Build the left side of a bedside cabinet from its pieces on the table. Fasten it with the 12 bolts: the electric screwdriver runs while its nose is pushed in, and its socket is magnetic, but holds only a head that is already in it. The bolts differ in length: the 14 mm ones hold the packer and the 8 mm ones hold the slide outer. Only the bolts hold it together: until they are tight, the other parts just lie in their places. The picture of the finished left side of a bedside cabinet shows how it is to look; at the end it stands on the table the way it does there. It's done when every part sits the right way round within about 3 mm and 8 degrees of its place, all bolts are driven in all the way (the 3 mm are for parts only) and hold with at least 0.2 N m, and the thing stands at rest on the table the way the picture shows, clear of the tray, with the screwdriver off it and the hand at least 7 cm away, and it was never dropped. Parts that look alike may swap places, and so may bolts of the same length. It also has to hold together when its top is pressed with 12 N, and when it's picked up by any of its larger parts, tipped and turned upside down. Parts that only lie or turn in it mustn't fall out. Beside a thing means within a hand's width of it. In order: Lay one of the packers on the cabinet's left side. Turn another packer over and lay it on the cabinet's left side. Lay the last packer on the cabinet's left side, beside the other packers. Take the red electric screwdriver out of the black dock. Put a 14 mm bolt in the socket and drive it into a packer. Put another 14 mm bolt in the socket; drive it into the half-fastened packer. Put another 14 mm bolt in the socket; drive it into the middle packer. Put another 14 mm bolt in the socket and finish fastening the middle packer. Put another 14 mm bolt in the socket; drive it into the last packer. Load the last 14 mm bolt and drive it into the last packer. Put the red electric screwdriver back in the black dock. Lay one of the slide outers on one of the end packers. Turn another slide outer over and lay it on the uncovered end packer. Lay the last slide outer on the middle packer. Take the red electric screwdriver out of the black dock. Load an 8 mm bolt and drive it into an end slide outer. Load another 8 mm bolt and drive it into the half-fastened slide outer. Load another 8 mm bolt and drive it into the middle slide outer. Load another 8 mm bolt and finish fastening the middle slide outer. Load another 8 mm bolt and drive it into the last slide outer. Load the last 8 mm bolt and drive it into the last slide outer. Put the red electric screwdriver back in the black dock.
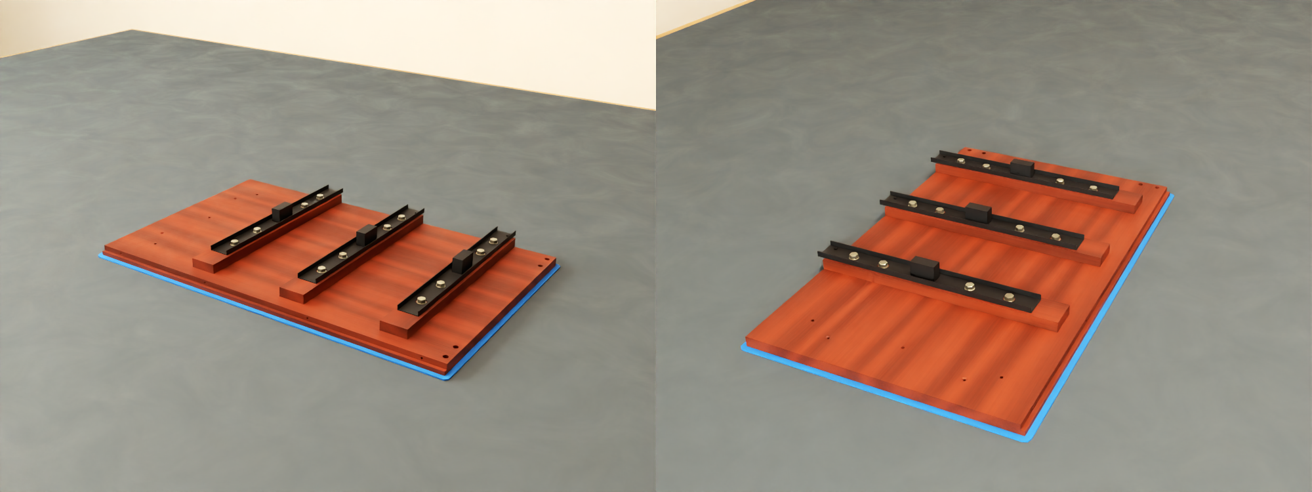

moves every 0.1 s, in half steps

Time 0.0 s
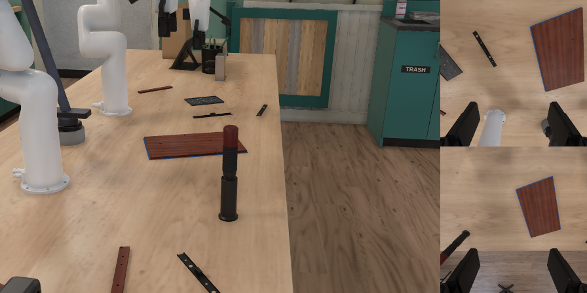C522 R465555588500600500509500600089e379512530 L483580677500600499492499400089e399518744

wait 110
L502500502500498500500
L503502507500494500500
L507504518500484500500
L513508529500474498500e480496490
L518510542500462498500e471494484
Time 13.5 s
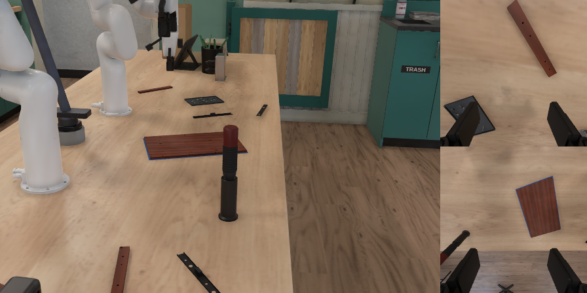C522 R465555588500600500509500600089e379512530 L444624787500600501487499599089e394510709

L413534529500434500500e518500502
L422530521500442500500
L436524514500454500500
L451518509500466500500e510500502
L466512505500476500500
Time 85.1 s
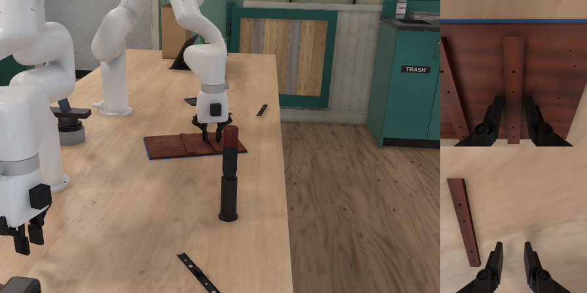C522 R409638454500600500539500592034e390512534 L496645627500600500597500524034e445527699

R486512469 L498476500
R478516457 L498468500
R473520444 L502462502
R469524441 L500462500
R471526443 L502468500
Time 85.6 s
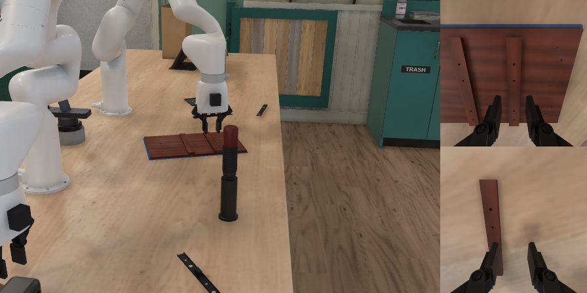C522 R403643441500600500539500592040e403516524 L496636627500600500597500524034e440524701

R472524456 L500480500
R482522470 L500490500
R487522483
R495516493
R498508498
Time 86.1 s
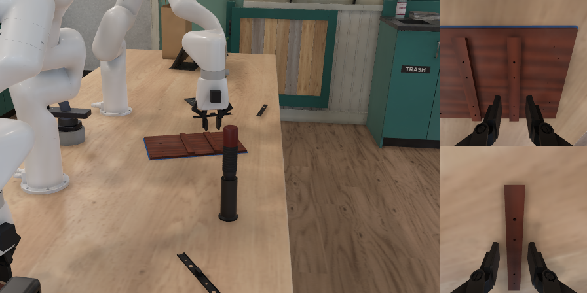C522 R399648435500600500539500592040e408521516 L496634627500600500597500524034e439523701

R502504500
hold
hold
R498498500500500500460
hold
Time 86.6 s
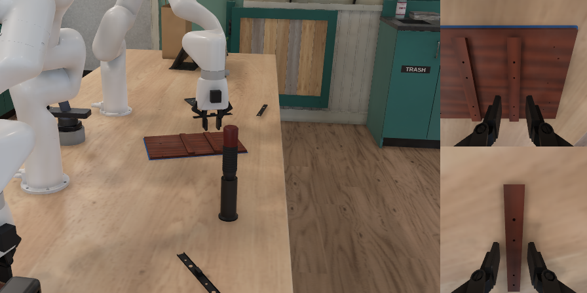C522 R399648436500600500539500592036e408521516 L496635627500600500597500524034e439523701

hold
hold
hold
hold
hold
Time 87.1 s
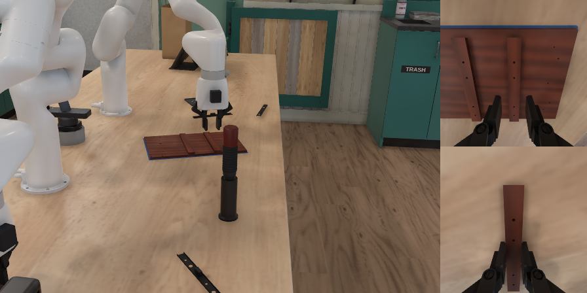C522 R399648435500600500539500592020e408521516 L496635627500600500597500524034e439523701

hold
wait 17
L502498502500500500511
R500492500 L500494510
R502480500 L499488524
R502460500 L497476546
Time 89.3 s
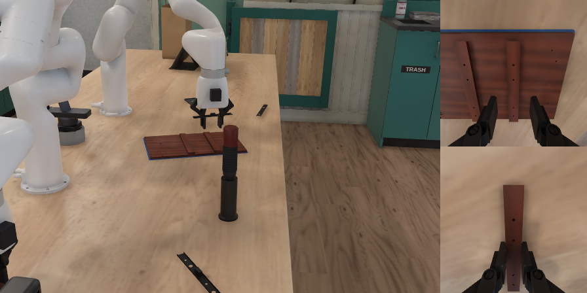C522 R399646435500600500539500592020e407520517 L495633629500600500597500524045e437522702

R504448503500496500500 L494464568
R509442508500486500500 L491454584
R518450520502472500500 L486452591
R530464533500452500500 L491450598
R538482544500438500500 L493448596
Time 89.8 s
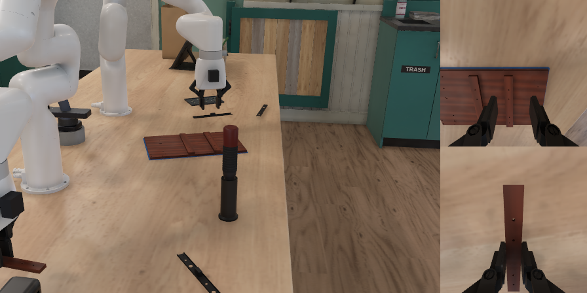C522 R403633439501600499520500598020e398514527 L493622651500600500597500524045e417512706

R546496556502426502500 L492450598
R551502559500420502500 L490450600
R550504557500420500500 L489452598
R549502559500420498500 L491450596
R552498557500418500500 L492454592
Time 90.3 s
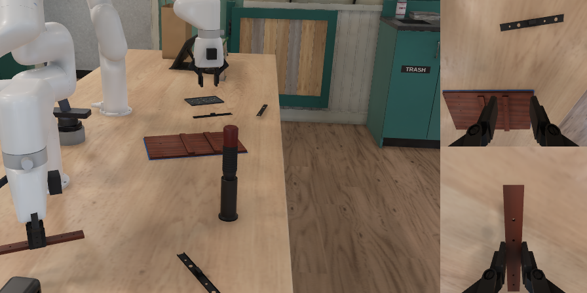C522 R416633454500600500452501588020e388511535 L491609676500600499597500524045e394511702

R549500561500418500500 L492460578
R547502560502420500500 L495472556
R544504566502424500500 L496482538502500502500
R546504575500428500500 L498492518
R547504583500430500500
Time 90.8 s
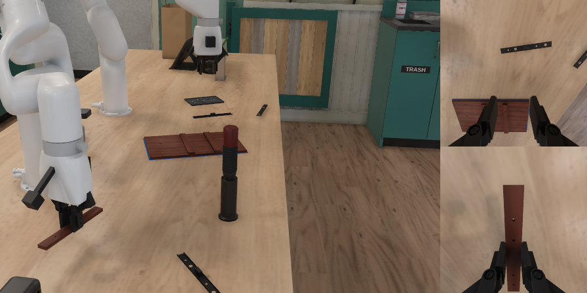C522 R428634471500600500407500536020e380511540 L490602689500600500597500524045e388512701

R547502591500434500500
R542500596500440500500
R541500600502440500500
R542500598502442500500 L500500500
R543500602502440500500
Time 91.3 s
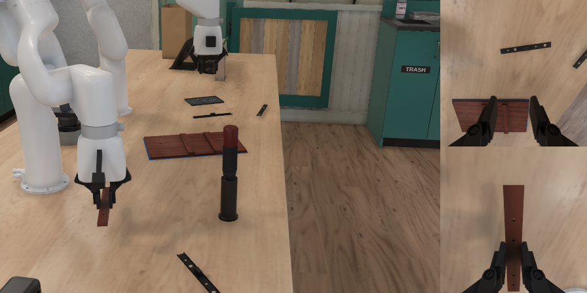C522 R439634495500600500402500479020e370512545 L490602689499600500597501524045e388512701

R539502602500442500500
R539502602500440498500
R542502606502440498500
R543500600502442500500
R543498600502440500500
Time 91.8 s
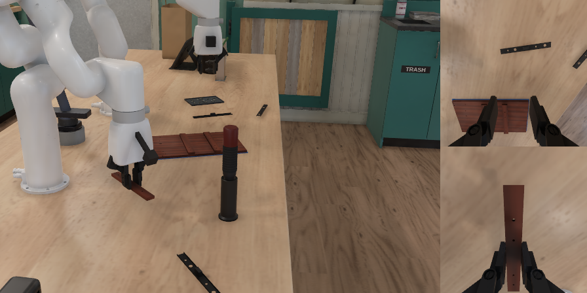C522 R450634522500600499427499432020e367512543 L490602689499600500597501524045e388512701

R543500600502440500500
R543500602502440500500
R547500603502440500500
R549500604502440498500
R545500601500442498500
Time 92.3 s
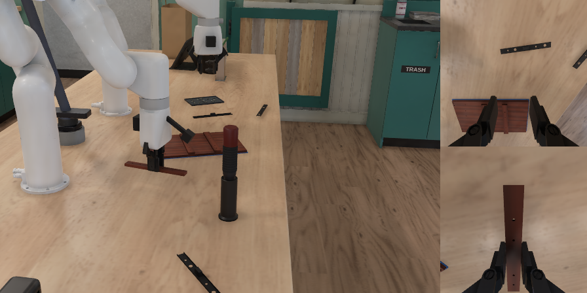C522 R461634549499600499472499404020e378511542 L490602689499600500597500524045e388512701

R541500600500440500500
R536502597500438500500
R528504595502436500500
R511502590502432500500
R496500589502426500500
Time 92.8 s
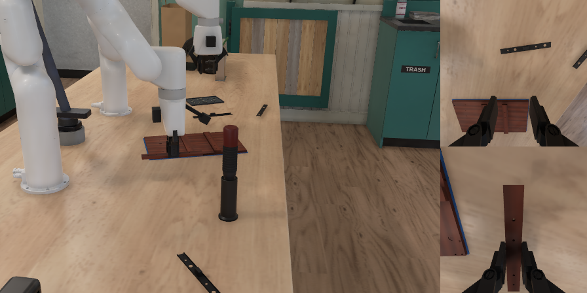C522 R469635574499600499529499404020e390510548 L490602689500600500597500524045e388512701

R482500582500422500500
R474502580500420500500
R470500578502420500500
R466502579502418500500
R467500581500418500500
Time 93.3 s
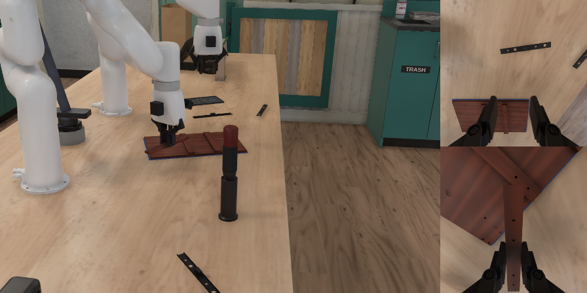C522 R462635595500600499585500447020e392511551 L490602689499600500597501524045e388512701

R469500582500418500500
R475500575500422502500
R474506568500428502500
R478516559500440500500
R483524544502456500500
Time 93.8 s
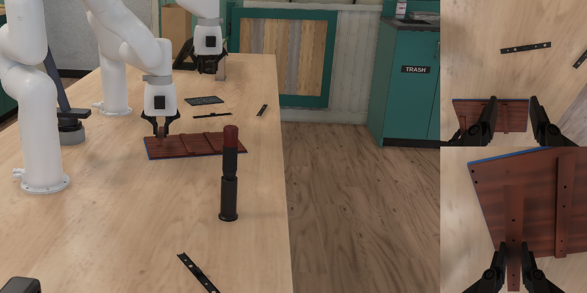C522 R455637614500600498599500512020e395512557 L490602689499600500597501524045e388512701

R491532525502474500500
R496534511502488500500
R498528502500496500500
R500516502
R500508500
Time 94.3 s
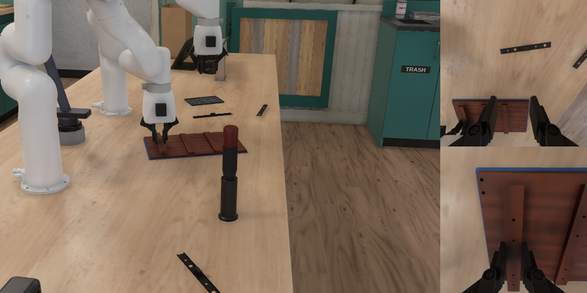C522 R454643617500600499597500525020e400513562 L490602689499600500597500524045e388512701

hold
hold
hold
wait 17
R502500502
hold
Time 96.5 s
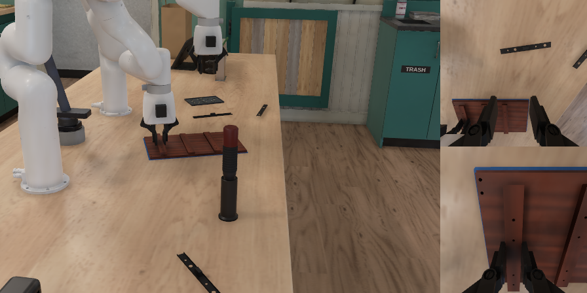C522 R454644617500600499597500524020e400513562 L490602689499600500597501524045e388512701

R504500503
R504500503
R505500503502500500500
hold
hold
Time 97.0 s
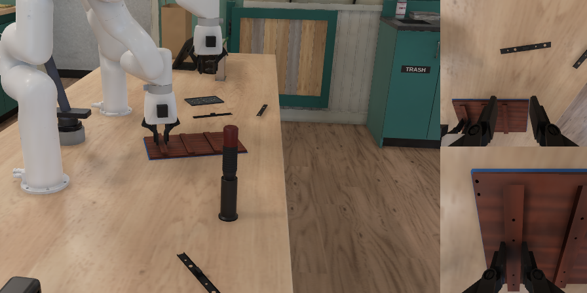C522 R455644618500600500597500524020e401514563 L490602689499600500597501524045e388512701

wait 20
R500504500
R500506500
R498508500
R500508500
R498510500
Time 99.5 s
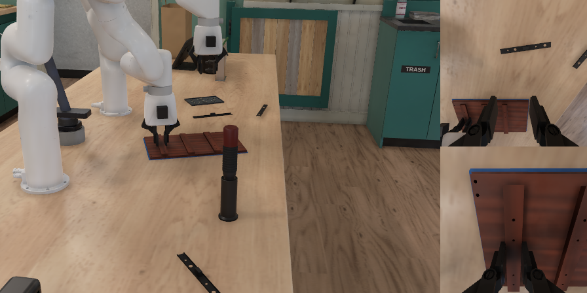C522 R455645618500600500597500524020e402514564 L490602689499600500597501524045e388512701

R500500500
hold
hold
hold
hold
hold
hold
hold
hold
hold
hold
hold
hold
hold
hold
hold
hold
hold
hold
hold
hold
hold
R500502500
hold
R500504500
R500506498
hold
R500502498
R500502500
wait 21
R500502500500500500514
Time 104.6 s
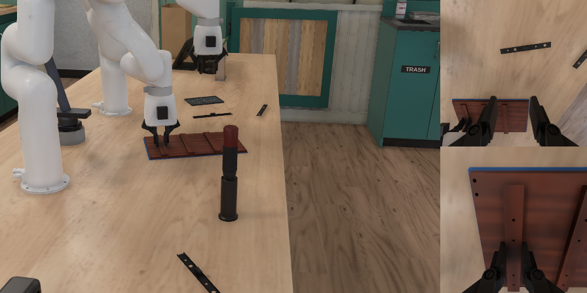C522 R455646618500600500597500524020e402514564 L490602689499600500597501524045e388512701

hold
hold
hold
R500500502
hold
hold
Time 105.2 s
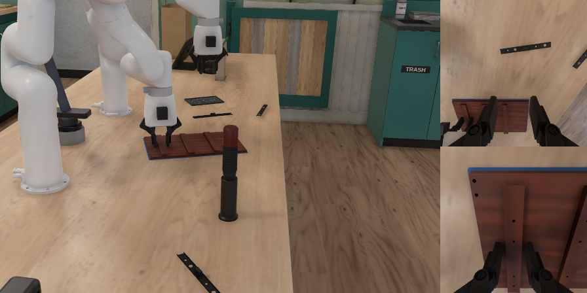C522 R455646618500600500597500524034e402514564 L490602689499600500597501524045e388512701

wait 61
R500496500 L499502504500500500464
R500488500 L499506514498502500500
R502474498 L497512534498504500500
R503460496500502500500 L497520556496506501500
R509448485500510500528 L497526577494508501500
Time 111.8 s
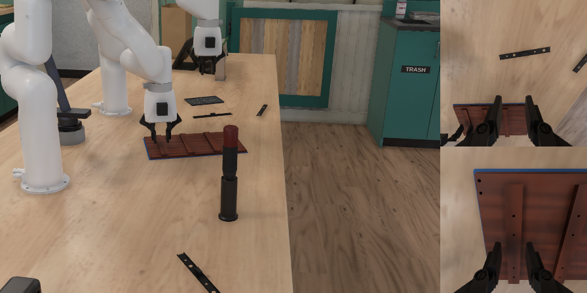C522 R455641617500600500597500524034e399513561 L490605696499600499598501521028e388512701

R515444468500522500500 L496532591492508500500
R525444448500536502500 L495532595492510498500
R531448435500548502500 L495534597492512498500
R540452420498556502500 L497534595492512498500
R542454411498562500500 L494534599492510500500
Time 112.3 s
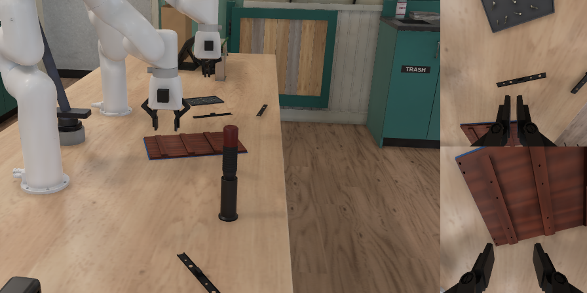C522 R462627603500600500600500490059e390510551 L489613720499600491599502512008e393511705

R542454411500562500500 L495532595494510499500
R540456410500562500500 L495530597494510499500
R544454411500562500500 L493532596492512498500
R546454413498562500500 L492534602492510498500
R546454413498562502500 L494536601492510498500
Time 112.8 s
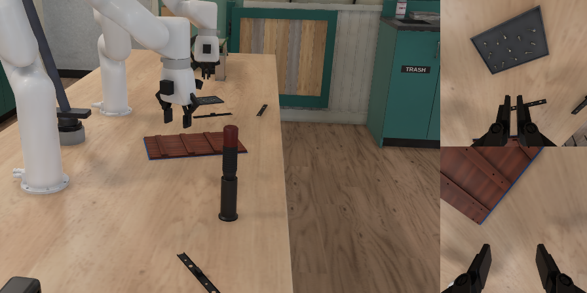C522 R473616581500600500579500439062e383510545 L487621745499599484600501502008e404510713

R546454411500562502500 L492536598494510499500
R547454409500562500500 L491532594495510497500
R545454409498562500500 L493532586495510497500
R542454415498560500500 L494528570494508499500
R540452410500560500500 L498520549496506499500
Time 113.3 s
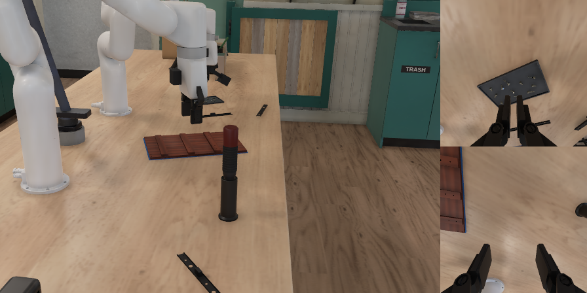C522 R484603557500600500534500406062e383510544 L485630768498598478600500493008e417513724

R540452410500560500500 L500508529
R544454411500562502500 L500504512
R546454411500562502500
R546456411500560500500
R546456413498560500500
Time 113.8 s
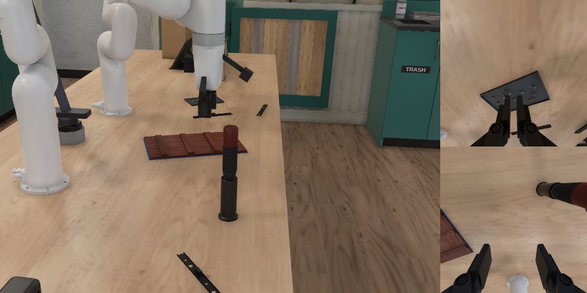C522 R496591534500600501479501402062e391510545 L485632772499598478600500492008e419514727

R544456413498562500500
R539458418500558500500
R534458421500554500500
R528468440500542500500
R520478459500530500500
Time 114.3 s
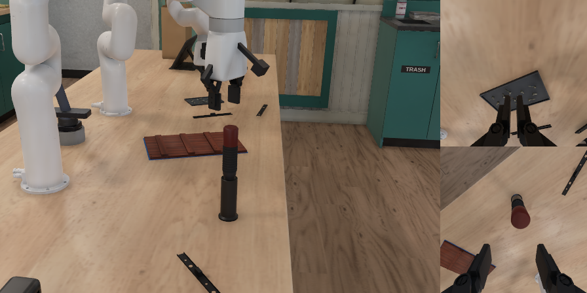C522 R505581514500600500436500423062e403512544 L485632772499598478600500492008e418514726

R511486474500518500500
R504496491500508500500
hold
R500500500
hold
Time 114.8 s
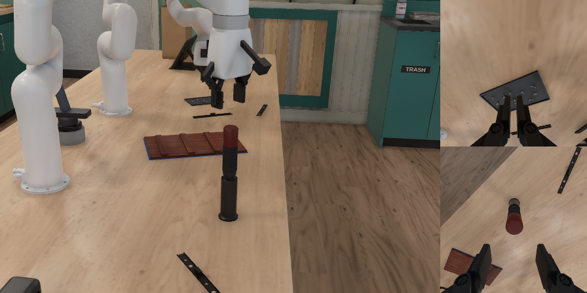C522 R506579511500600501429500429062e405513544 L485632772499598478600500492008e418514726

hold
hold
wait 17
R500504500
R502512498
R502522498
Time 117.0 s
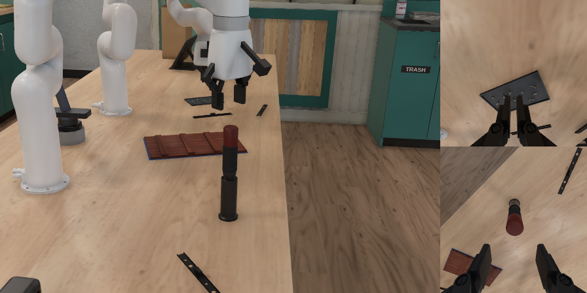C522 R507581511500600500430500429062e405513544 L485632772499598478600500492008e418514726

R503538495
R505550493
R505562493
R505560495
R503556495
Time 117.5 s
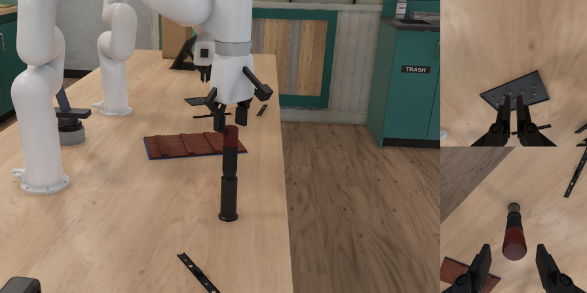C522 R508594509500600500430500429062e408514543 L485632772499598478600500492008e418514726

R501548496
R503536496
R500528498
R500518500
R502506498
